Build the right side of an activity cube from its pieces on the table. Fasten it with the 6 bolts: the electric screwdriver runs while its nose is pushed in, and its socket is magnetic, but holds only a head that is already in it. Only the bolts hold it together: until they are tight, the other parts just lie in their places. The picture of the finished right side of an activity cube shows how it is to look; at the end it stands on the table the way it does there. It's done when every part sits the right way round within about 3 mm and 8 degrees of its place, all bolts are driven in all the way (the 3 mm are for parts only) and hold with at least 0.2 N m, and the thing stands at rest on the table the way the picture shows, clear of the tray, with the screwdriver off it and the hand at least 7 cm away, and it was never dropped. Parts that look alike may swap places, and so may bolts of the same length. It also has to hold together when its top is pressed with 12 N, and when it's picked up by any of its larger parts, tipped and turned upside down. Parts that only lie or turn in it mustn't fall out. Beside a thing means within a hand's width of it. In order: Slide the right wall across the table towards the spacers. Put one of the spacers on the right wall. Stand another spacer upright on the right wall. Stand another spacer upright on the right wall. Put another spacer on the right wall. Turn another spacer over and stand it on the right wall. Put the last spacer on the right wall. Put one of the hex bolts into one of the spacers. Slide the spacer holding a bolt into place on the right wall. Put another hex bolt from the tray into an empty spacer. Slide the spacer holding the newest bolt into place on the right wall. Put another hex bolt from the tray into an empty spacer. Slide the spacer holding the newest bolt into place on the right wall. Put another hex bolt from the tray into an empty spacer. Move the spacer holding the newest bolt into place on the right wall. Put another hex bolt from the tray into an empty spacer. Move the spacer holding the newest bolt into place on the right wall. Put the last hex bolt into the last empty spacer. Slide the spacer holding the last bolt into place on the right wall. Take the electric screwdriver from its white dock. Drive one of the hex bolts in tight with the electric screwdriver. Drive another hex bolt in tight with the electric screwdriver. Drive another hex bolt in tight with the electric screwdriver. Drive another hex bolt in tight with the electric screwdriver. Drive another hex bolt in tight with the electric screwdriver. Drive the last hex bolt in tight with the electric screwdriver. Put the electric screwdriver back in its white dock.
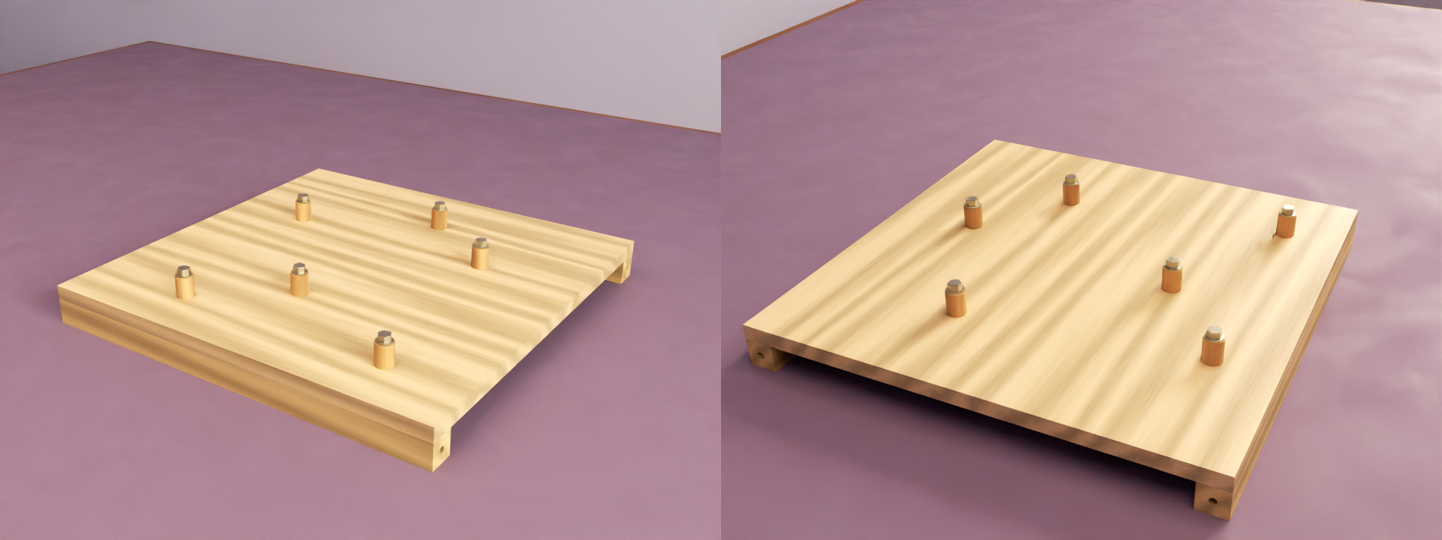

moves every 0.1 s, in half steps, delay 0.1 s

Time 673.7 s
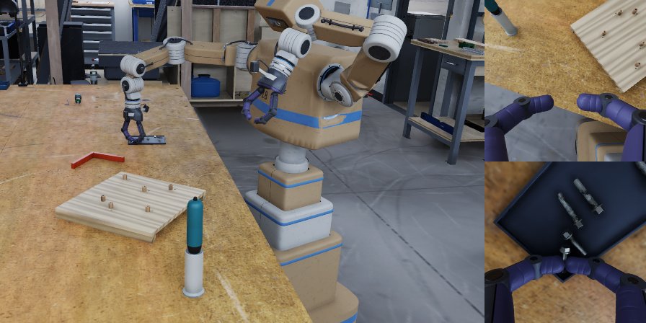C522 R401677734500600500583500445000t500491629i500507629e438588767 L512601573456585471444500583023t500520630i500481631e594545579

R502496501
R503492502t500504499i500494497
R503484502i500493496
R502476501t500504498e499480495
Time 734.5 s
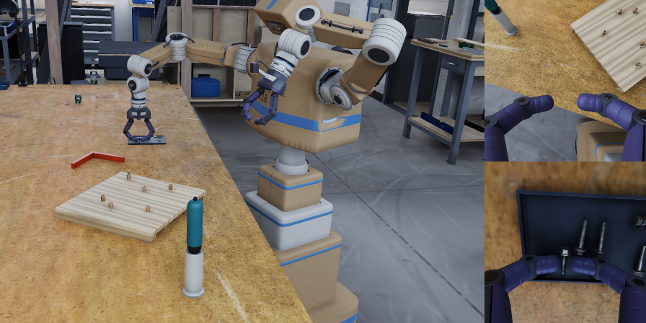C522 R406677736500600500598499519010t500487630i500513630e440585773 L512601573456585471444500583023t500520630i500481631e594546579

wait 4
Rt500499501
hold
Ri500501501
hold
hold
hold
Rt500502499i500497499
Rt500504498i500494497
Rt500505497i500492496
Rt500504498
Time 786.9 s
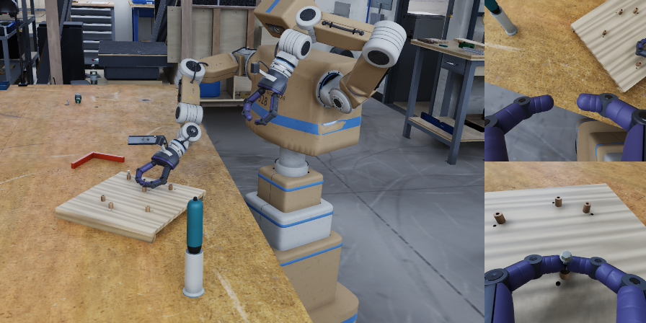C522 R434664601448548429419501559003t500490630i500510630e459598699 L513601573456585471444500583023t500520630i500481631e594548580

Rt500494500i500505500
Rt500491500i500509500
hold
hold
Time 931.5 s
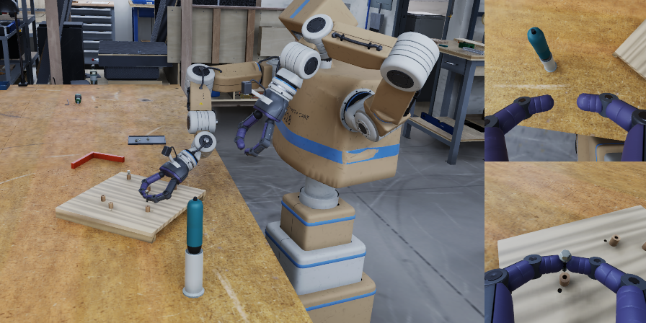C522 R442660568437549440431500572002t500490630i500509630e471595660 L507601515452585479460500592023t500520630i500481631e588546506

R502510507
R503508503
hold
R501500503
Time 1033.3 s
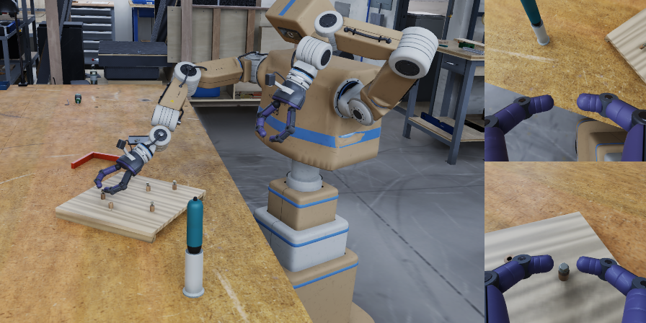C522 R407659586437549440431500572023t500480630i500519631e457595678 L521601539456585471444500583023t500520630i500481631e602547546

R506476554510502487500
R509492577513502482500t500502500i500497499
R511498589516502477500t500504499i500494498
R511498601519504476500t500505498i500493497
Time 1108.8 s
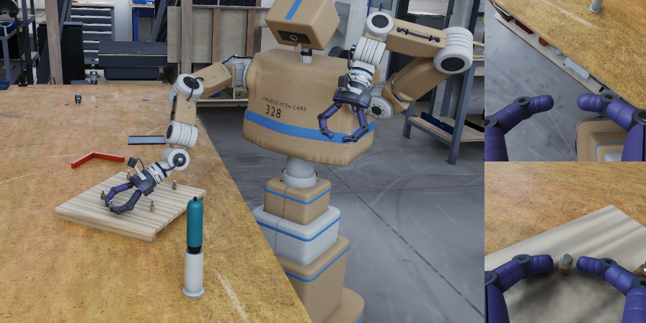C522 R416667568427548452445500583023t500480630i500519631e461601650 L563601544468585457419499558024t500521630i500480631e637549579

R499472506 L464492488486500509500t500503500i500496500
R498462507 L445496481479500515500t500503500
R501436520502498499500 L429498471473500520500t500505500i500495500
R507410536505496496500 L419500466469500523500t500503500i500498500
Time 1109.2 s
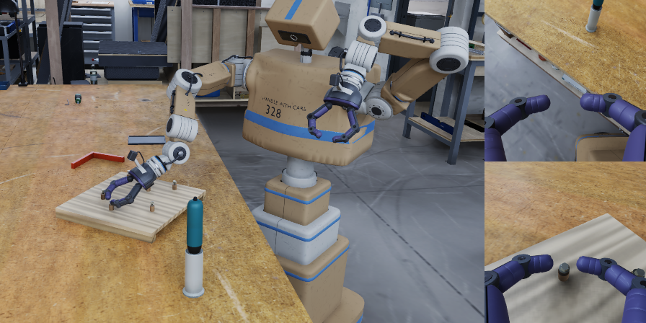C522 R416659569427548451444500583023t500480630i500519631e458595651 L552601539461575447419499558032t500525630i500476631e632549576

R512406558508494491500 L415500464468502524500t500507500i500493500
R514422577513492487500 L415500464466502525500t500502501i500498500e444512476
R516434588514490486500 L414500462465500527500t500508504i500492503
R519440591514490486500 L413498461464500525500t500502502i500498500
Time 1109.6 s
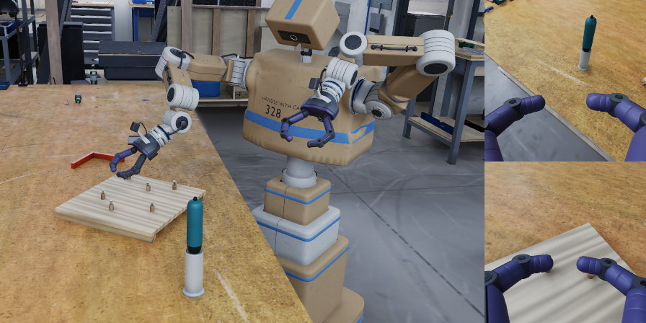C522 R420643583434556450439499579023t500480630i500519631e446578664 L534601530450554432419499558043t500531631i500471632e621551572

R519442588515490487500 L415500464465502524500t500505504i500491507
R519438588517490486500e479426575 L416502461466502525500t500505505i500494505
R519440588516490484500e491420580 L417502462466502525500t500509510i500490510
R520440593516490484500e495424588 L414500459465500527500t500506507i500498502e431548479
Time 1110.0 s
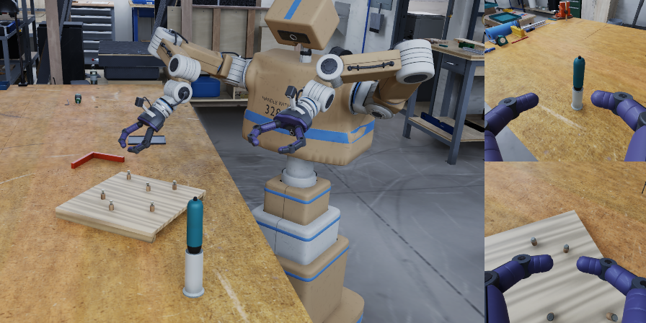C522 R424631601444567451432497574023t500480630i500519631e441564680 L516601521443529423419499559060t500538639i500461639e607558567

R520442593516488484500 L421502461468500524500t500505507i500494508
R519438591516488484500e498450598 L429500465471500521500t500501501i500500501
R520438593514488483500 L448500475477502516500t500505503i500495505
R520440590513488484500e503474594 L470496486483502511500
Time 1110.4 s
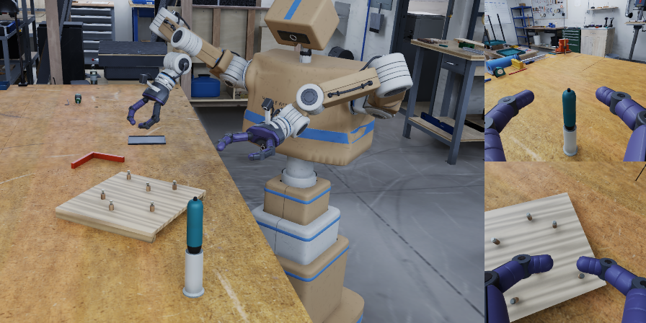C522 R428620620455576453426498567023t500480630i500519631e440554701 L501602514441506419419499559069t500543644i500457644e594566565

R520440587514488486500 L485494494e480512501
R520444580513488487500
R514458561511490488500 L503500500498500501500
R509472539506494492500
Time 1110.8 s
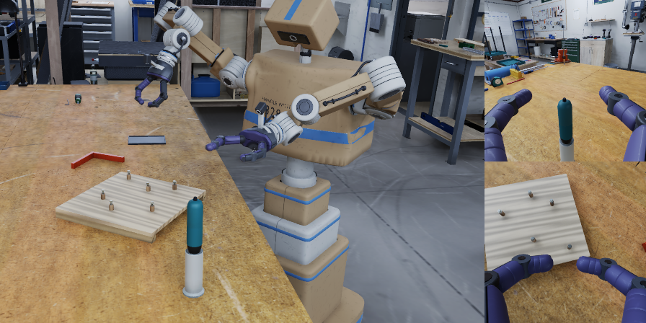C522 R431609636466583455421500561023t500480630i500519631e441553718 L499601513441501419419500559077t500547646i500454647e592567565

R505486519505498496500
L503496500
R504496502502500499500
hold
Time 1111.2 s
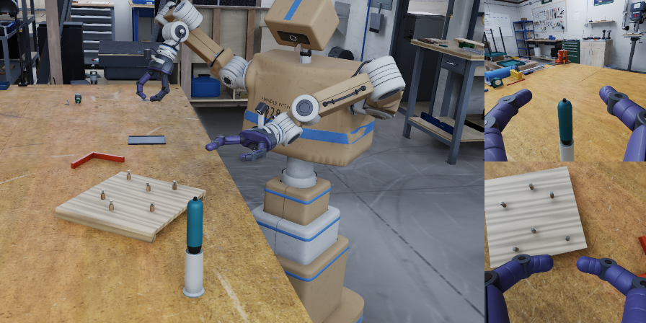C522 R432608638468584457420500560023t500480630i500519631e441553720 L499601513441501419419500559076t500547646i500454647e592567565

hold
hold
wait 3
B501503498
B503513489
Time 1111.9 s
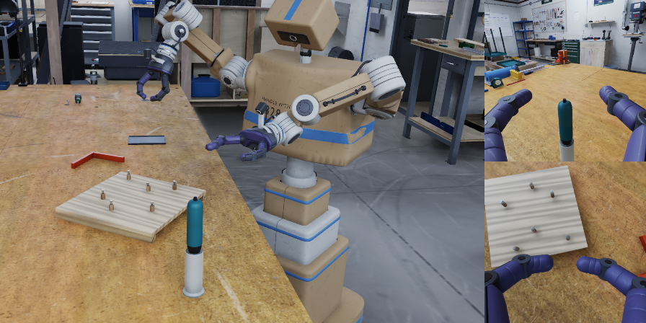C522 R432608638468584457420501560023t500480630i500519631e441553720 L499601513441501419419500559076t500547646i500454647e592567565

B506528476
B509541463
B511550456
B512551455
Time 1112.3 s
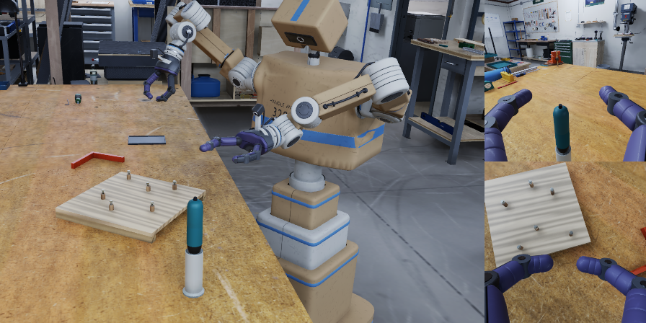C522 R439608638464584460426500567023t500480630i500519631e456552718 L495601507434501425425499566076t500547646i500454647e592567551

B511547459
B507534470
B503518484
hold
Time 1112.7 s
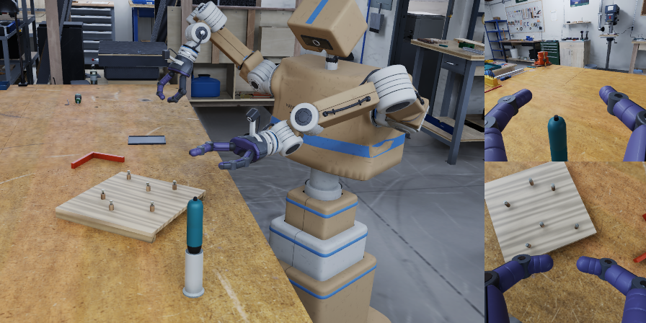C522 R446608638461584464432500574023t500480630i500519631e470553717 L490602502427501432432499573076t500547646i500454647e590567537

hold
hold
hold
hold
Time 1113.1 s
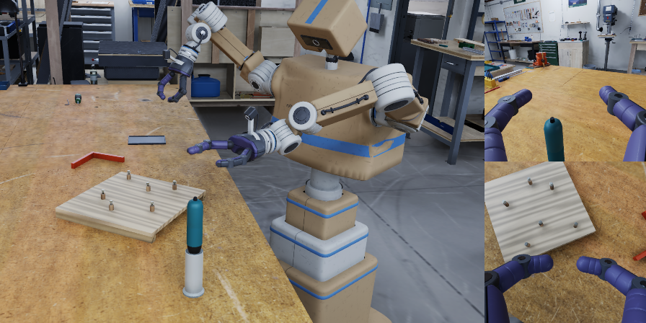C522 R446608639461584463432501574023t500480630i500519631e470553717 L489601503427501432432500573076t500547646i500454647e590567537

hold
hold
hold
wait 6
R503498500 L503500500
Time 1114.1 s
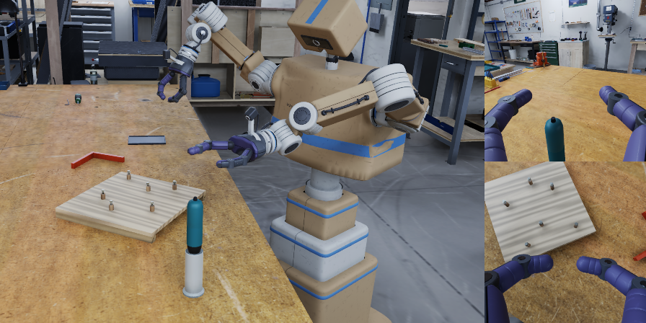C522 R446608639461584463432501574023t500480630i500519631e470553717 L489601503427501432432500573076t500547646i500454647e590567537

R503508500e485524490 L503508500
R503524500e477546486 L503524500
R502540501e483556489 L502540501e492538501
R502548501e494558492 L502550501e492548501
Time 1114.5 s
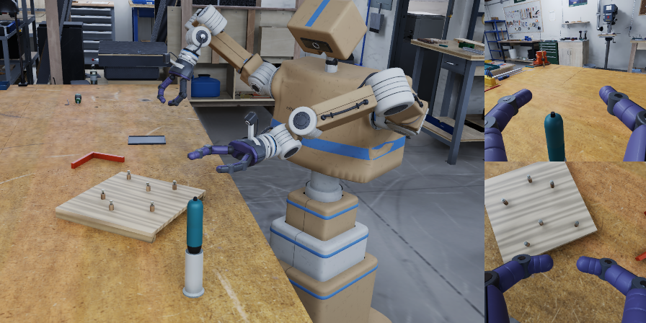C522 R446613638461585463432501574023t500480630i500519631e467560716 L489607502427501432432499573076t500547646i500454647e589571537

R502556501e497562495 L502558501e493558499
R503564500e497568495 L503564500e494566498
R503562500e499570494 L503562500500500500500e494566498
R504562501e502572494 L504562501e494566501
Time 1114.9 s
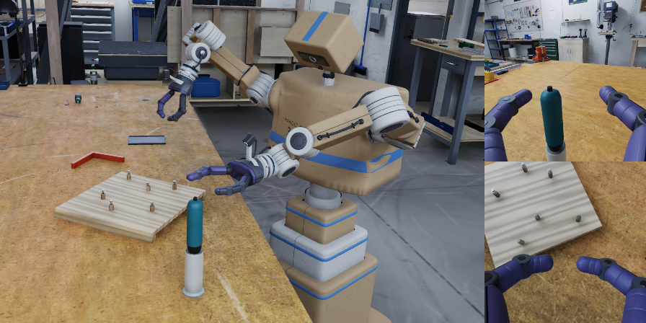C522 R446627638461584463432501574023t500480630i500519631e465572715 L489620502427501432431500573076t500547646i500454647e588583536

R503554500e507566495 L504554501e495560503
R503542500e511556496 L504542501e496550505
R504528501e513544497 L503528503e496538507
R504514501e513530497 Le497522510
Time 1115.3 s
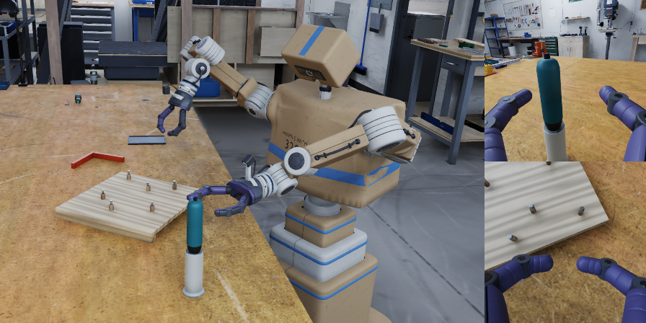C522 R446637638461584463432501574023t500480630i500519631e464582715 L489630502427501432432500573076t500547646i500454647e588592535

R504500501
hold
hold
hold
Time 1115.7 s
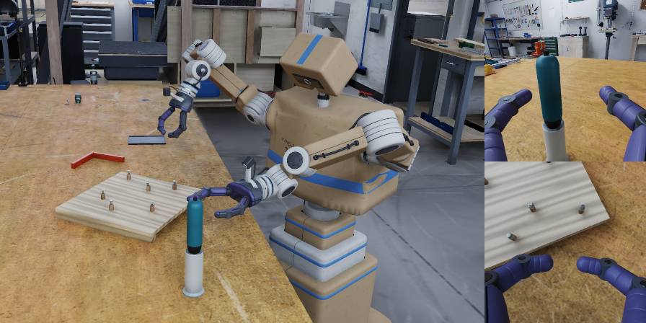C522 R446637638461584463432501574023t500480630i500519631e465584716 L489630503427501432432500573076t500547646i500454647e588593536

L503500500
hold
R502498501
hold
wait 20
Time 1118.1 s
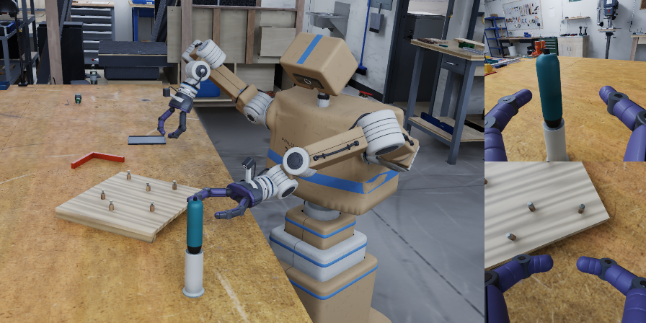C522 R446637639461584463432501574023t500480630i500519631e465584716 L489630503427501432432500573076t500547646i500454647e588593536

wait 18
L503498500
L508504494
L509510486499498502500e501512493
L503514474e499522489
L491514464e496528489
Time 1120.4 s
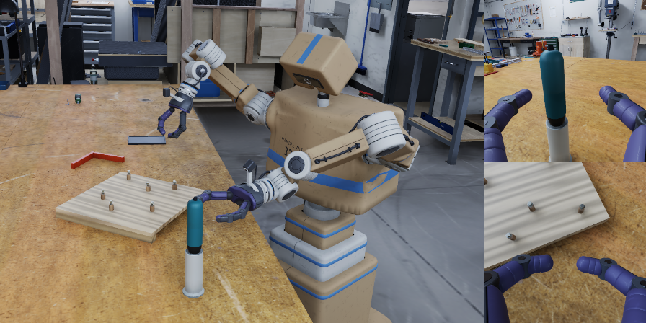C522 R446637639461584463432501574023t500480630i500519631e465584716 L490633500428500431431500572076t500547646i500454647e588595534

L476508460e489536491
L465498458e481540495
L458496457500500500500e473544498
L456494459e470542501
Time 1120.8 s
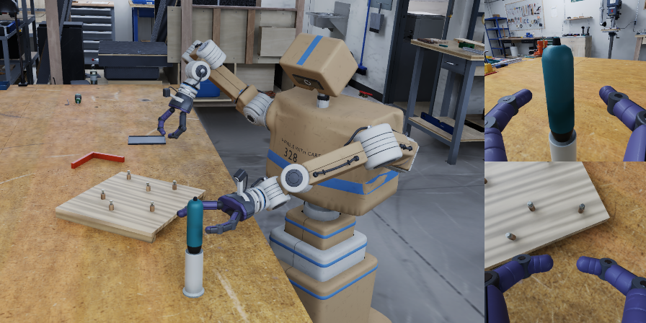C522 R446637639461584463432501574023t500480630i500519631e465584716 L482634490428500431431500572076t500547646i500454647e585603533

L461496462
L467496468
L475500474
L481498482
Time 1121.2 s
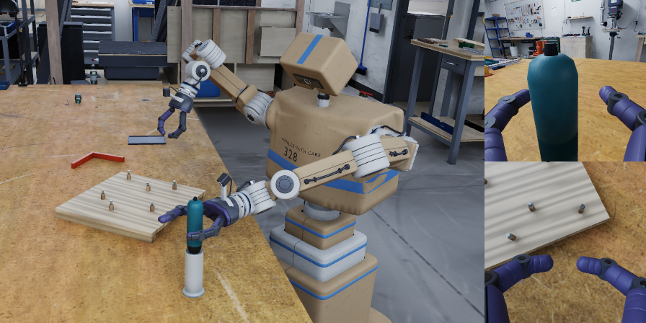C522 R446637639461584463432501574023t500480630i500519631e465584716 L475634483428500431431500572076t500547646i500454647e579608535

L489496488
L494496492
L498496496
hold
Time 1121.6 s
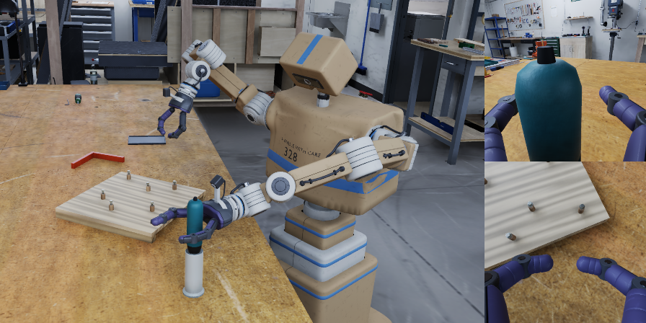C522 R446637639461584463432501574023t500480630i500519631e465584716 L472634481428500431431500572076t500547646i500454647e577610536

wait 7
Lt500494502i500502501
Lt500473505i500511506
Lt500450502i500521508
Lt500434491i500532507
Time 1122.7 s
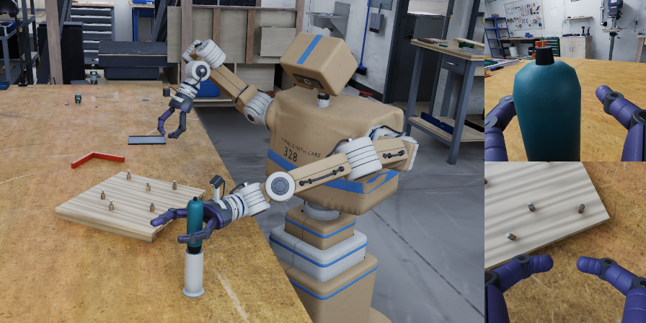C522 R446637639461584463432501574023t500480630i500519631e465584716 L472634481428500431431500572055t500530651i500458650e577610536

Lt500440479
Li500517501
Lt500478485i500515499
Lt500478485
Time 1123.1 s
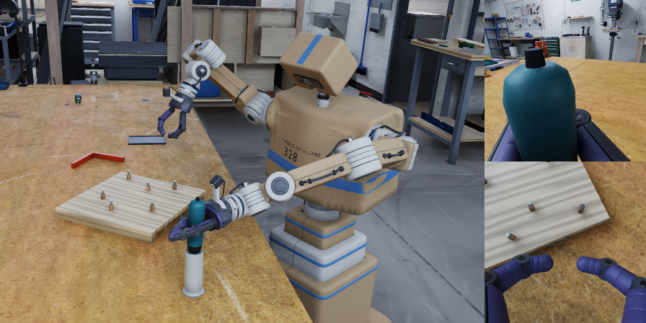C522 R446637639461584463432501574023t500480630i500519631e465584716 L472634481428500431431499572000t500479644i500468658e577610536

Lt500477483i500523498
Lt500475481i500526497
Lt500472479i500529496
Lt500471477i500532496
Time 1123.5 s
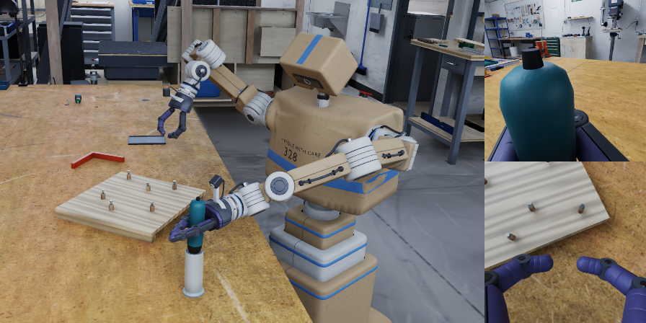C522 R446637639461584463432501574023t500480630i500519631e465584716 L472634481428500430430499572000t500480645i500468658e577610536

Lt500469475i500534495
Lt500467472i500536494
L506498499t500466472i500540493
Lt500466471i500542492
Li500545491
Li500546490
Li500549488
Lt500466470i500550488
Lt500465470i500550487
Li500551487
Lt500465469i500551487
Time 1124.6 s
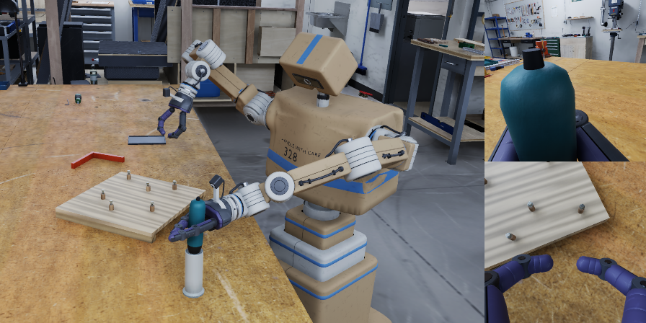C522 R446637639461584463432501574023t500480630i500519631e465584716 L472634481428500430430499572000t500482646i500471658e577610536

Li500549486
hold
Lt500464468i500550486
Li500550486
hold
Lt500464467
Lt500464467
R505496497t500499500i500502500 L504496501t500464466
R510496488496498502500 L504490501t500464466
R519496474492494504500t500495500i500506500e501496496 L504480501i500552485
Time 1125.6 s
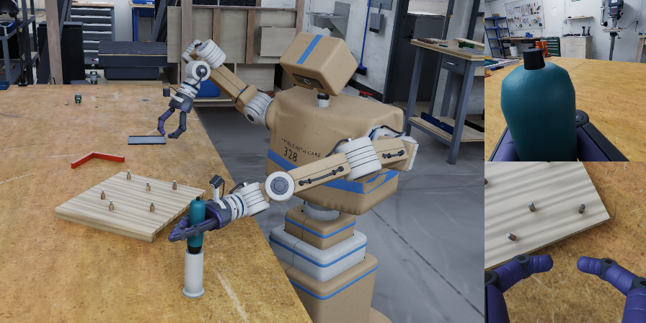C522 R446637637461584462432501573025t500479630i500521631e465584715 L472634481428500431431499572000t500479644i500470658e577610536

R530496457485488506500 L504466501i500553485
R540494442481486507500t500491501i500509500 L503452503
R545496430478484511500 L502436501i500553484
R547498425475482511500t500493501i500507501 L503424500
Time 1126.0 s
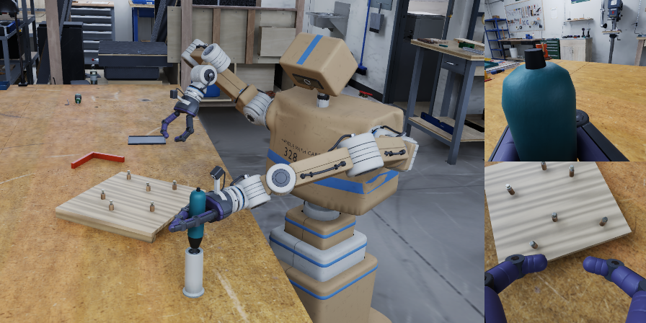C522 R453637626460577449426506567042t500470631i500529631e465583712 L472625481428500431431500572000t500479644i500470658e578606536

R549498422474480512500t500493504i500507505e491498461 L503416500501500498500
R548498423474482512500t500494506i500511512 L504418501i500553484
R548496423474482512500t500492510 L505420504
R548496420473482511500t500493509i500508510 L508428506503502500500
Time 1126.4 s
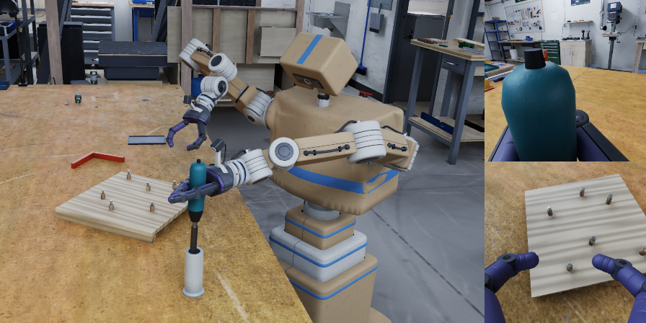C522 R463636608462563432417509555062t500462638i500541641e464581702 L472609481428500431431500572000t500479644i500471657e579598538

R548496420474482512500t500491508i500506505e494504435 L512442510507506504500
R549496419474484512500t500493504i500505503 L522456518515514510500
R548494417473484514500t500492502i500507501 L531470523523522516500t500464465
R548492417473484514500t500488500i500511500 L534476528527528520500
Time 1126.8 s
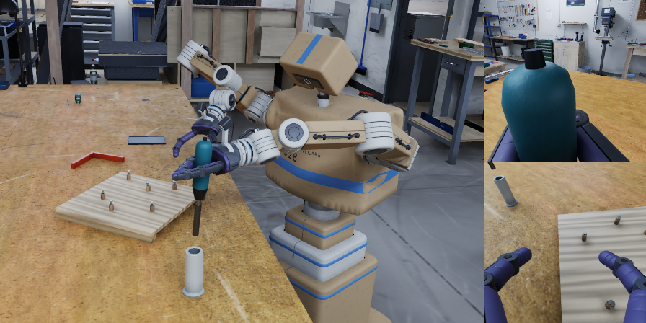C522 R472635591466546418410511543080t500452646i500548647e464582687 L476600484422501438438488578000t500479644i500471657e587593535

R545492418474486515500 L531480531532532521500i500554484
R544492419474486515500t500490500i500511500e496540427 L530480533536534519500
R545492421472486515500t500493500i500508500 L526486532537534518500
R545492420472486515500t500494500i500506500 L517490532537534515500i500555483
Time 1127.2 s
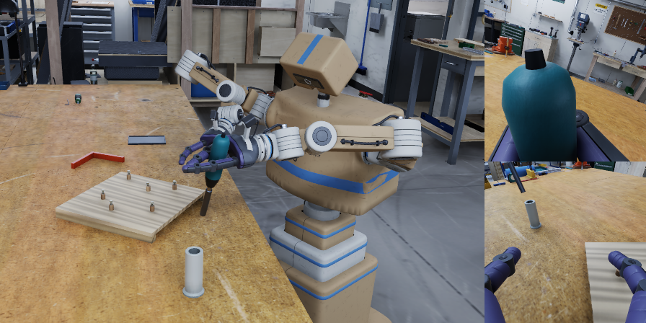C522 R482634573471528408406508532106t500438646i500561647e464589672 L481597491410501457460460583000t500478644i500470658e601595529

R546494419472486515500t500492500i500507500e487574447 L510496532538534513500
R544492422474488515500i500507500 L503500534539536512500
R540490429476490514500t500493500i500508500 L499502536539536509500i500555483
R534486443477492512500t500495500i500507500 L495502540542534506500
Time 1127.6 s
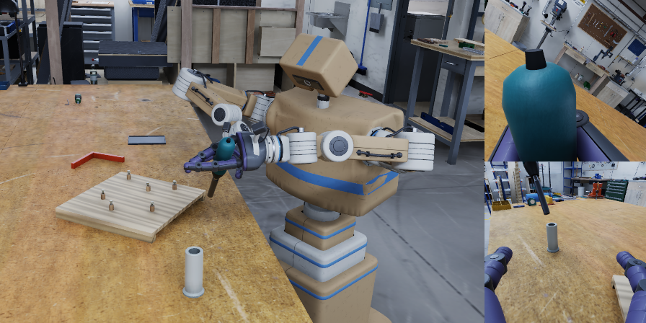C522 R491633556477509403403503523124t500430646i500570647e464600660 L482597497402501480484436575000t500478644i500470658e605601526

R525488461484494510500t500496500i500504500 L489510545541534503500
R512490479489496507500 L483514548540534502500i500555482
R506494492 L480516556543534499500
L477516559539532496500
